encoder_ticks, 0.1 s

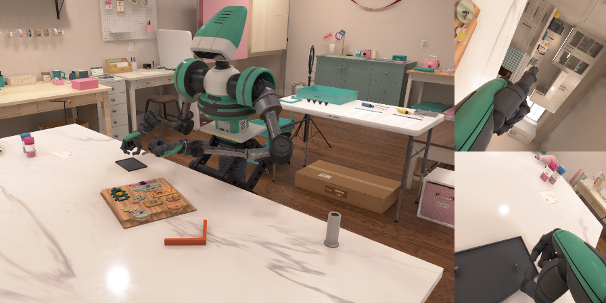R joints -7 22 -9 135 -20 -105 70, 369 -303 33, 4 -4 -100, 50 -86 5, 3, tips 18 34 106, 18 60 108, 6 44 74, -10 40 66, -21 39 60. L joints 30 46 -51 117 115 42 79, 557 111 272, 55 -39 74, -83 -13 55, 0, tips 65 -95 80, 22 -37 73, 5 -36 73, -11 -30 66, -28 -39 71. Torso joints 226. Base. Camera 1409 1269 713, -70 -63 -34, -68 74 2
1971,2304,1948,3588,1815,859,2844,3,18,34,106,18,60,108,6,44,74,-10,40,66,-21,39,60,2394,2568,1468,3382,3357,2520,2952,0,65,-95,80,22,-37,73,5,-36,73,-11,-30,66,-28,-39,71,226,0,0,2048

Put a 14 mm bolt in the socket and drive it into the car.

1974,2303,1946,3585,1813,855,2843,3,18,33,106,18,60,108,6,44,74,-10,40,66,-21,39,60,2395,2569,1468,3384,3363,2521,2948,0,65,-96,80,22,-39,68,5,-38,68,-11,-31,61,-28,-40,68,226,0,0,2048
